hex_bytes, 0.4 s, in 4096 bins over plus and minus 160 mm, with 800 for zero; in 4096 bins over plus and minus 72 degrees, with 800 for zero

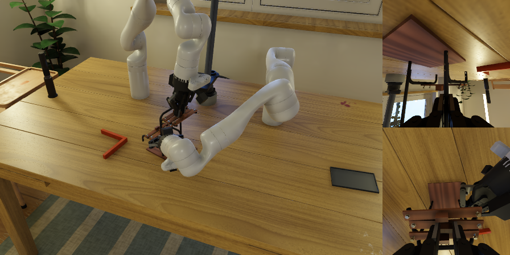R -44 605 996, -15 98 13, -67 0 -74, 20. L -110 718 977, -30 42 86, -95 -1 -32, 6. Camera 814, 0 57 82, 100 1 0

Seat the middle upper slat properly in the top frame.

7FF8017FB800800800E03800800800800800800FFF
